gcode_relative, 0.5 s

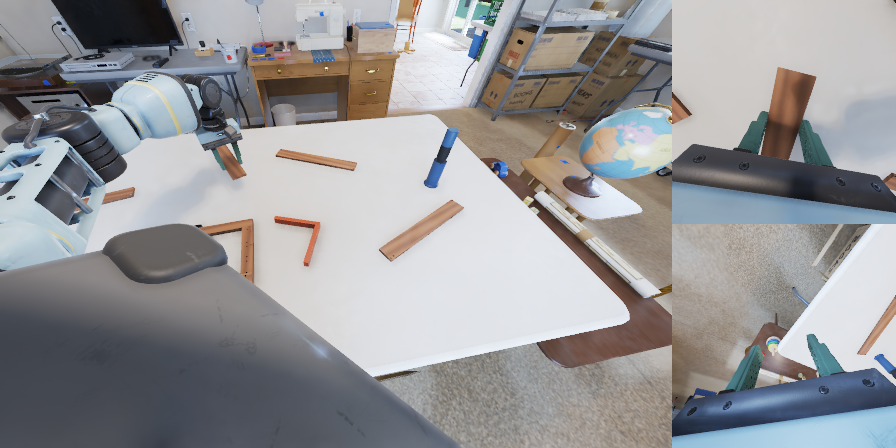R 415 -310 1049, 21 0 -98, 0 100 0, 62. L 502 667 832, 0 1 -100, -94 34 0, 44. Base. Head 35 50. Camera 194 44 1254, 53 37 -77, 57 -82 0

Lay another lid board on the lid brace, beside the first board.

T2 G91 G1 X-8.5 Y-71.9 Z10.2 A0.1 B0.0 C-28.4 S38.2
